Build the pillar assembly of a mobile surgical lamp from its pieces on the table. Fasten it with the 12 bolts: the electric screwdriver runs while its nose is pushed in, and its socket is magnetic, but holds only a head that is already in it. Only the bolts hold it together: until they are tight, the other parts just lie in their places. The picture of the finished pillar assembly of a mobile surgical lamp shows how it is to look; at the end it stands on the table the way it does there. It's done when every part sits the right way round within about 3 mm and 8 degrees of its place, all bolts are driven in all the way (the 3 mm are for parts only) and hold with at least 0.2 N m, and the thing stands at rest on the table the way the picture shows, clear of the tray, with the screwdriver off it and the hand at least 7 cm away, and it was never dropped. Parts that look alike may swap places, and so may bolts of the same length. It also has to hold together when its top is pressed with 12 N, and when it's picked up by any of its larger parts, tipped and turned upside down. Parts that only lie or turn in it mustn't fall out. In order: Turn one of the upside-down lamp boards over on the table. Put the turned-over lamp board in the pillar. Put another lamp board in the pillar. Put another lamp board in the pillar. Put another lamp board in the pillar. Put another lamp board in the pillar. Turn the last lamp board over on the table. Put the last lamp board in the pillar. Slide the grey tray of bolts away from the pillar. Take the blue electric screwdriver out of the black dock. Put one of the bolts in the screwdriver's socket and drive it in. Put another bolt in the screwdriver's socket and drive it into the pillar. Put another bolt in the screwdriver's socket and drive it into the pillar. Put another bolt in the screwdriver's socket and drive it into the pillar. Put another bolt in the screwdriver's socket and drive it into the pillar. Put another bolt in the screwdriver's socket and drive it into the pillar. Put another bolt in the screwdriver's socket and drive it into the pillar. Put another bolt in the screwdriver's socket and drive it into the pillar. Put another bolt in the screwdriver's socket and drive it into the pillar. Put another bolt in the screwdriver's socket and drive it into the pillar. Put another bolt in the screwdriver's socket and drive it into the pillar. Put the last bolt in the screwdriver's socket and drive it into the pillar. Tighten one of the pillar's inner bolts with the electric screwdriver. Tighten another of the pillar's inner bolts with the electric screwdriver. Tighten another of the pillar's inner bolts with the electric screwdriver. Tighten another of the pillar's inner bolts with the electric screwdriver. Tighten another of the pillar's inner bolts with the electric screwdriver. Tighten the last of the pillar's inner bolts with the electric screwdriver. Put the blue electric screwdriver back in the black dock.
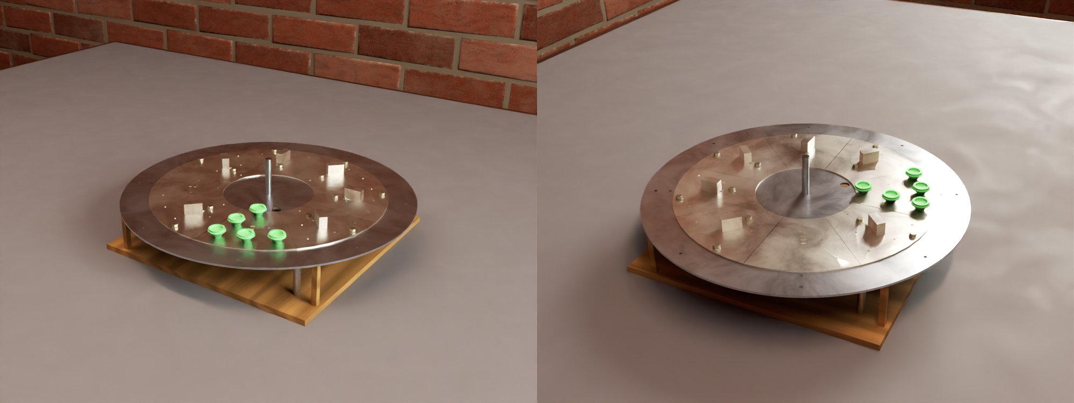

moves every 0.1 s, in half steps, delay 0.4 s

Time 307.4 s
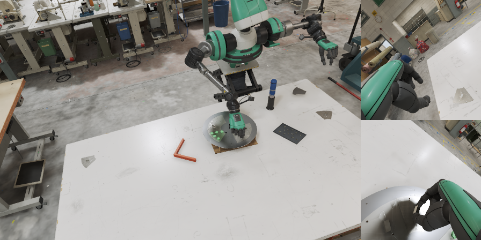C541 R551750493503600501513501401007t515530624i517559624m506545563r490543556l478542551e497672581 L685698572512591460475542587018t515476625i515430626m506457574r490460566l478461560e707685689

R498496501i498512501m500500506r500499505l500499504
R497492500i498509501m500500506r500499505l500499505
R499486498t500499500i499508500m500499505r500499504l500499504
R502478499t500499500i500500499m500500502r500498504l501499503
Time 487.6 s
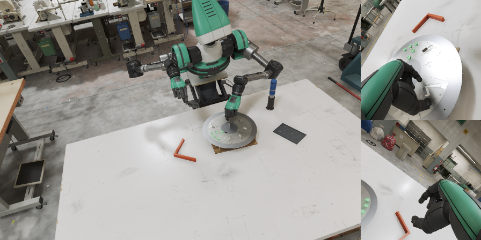C541 R480698514512591460525458413018t515524624i515570625m506543574r490540566l478539560e401691600 L542749534500600500556500583024t515480624i514425625m506457573r490460565l478461558e621721605

Li499492502m500500502r500501503l500501503
Lm500500502r500500502
Lm500500502r500500502l500500501
hold
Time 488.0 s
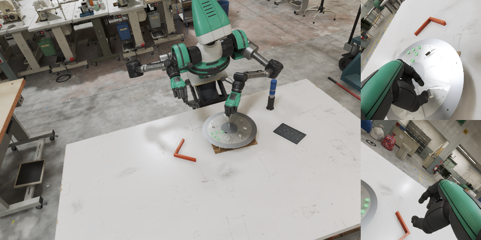C541 R480698514512591460525458413018t515524624i515570625m506543574r490540566l478539560e401691600 L542743534500600500556500583003t516466622i516438623m506457570r490460562l479460556e620719603

Lm500499501r500500501
hold
hold
hold
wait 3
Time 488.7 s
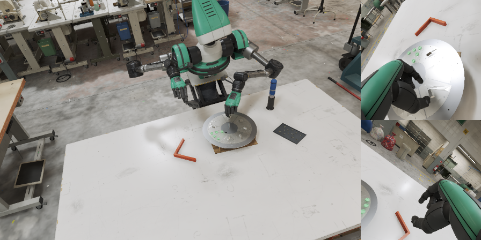C541 R480698514512591460525458413018t515524624i515570625m506543574r490540566l478539560e401691600 L542743533500600500556500583018t514477625i515430625m507456574r490460566l479461559e620718603

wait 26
L498504501
L500516503
L501524502
L502528499
L502524499
L500518500
L498510501
L498504501
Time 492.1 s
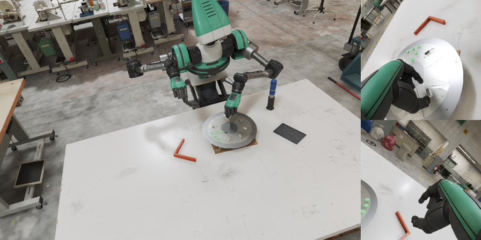C541 R480698514512591460525458413018t515524624i515570625m506543574r490540566l478539560e401691600 L542746534500600500556500583018t514477625i515430625m507456574r490460566l479461559e620719604

hold
hold
Lt501499500
hold
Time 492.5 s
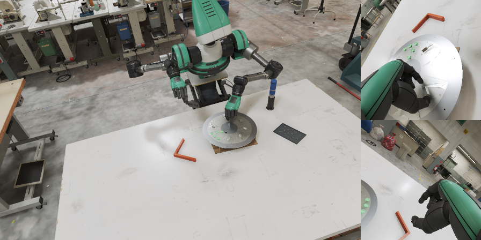C541 R480698514512591460525458413018t515524624i515570625m506543574r490540566l478539560e401691600 L542749533500600500556500583018t514477624i515430625m507456574r490460566l479461559e620721605

hold
L499504498t502499500
L497504497
L496504495
L496504495i499500501
L496504495
hold
L497504497t501497499
